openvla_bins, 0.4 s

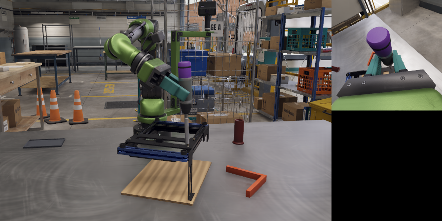R 50 -46 822, 82 57 -11, -30 25 -92, 34. Camera 431, 0 -97 -22

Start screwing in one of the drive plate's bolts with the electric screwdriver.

129 128 129 128 128 128 0
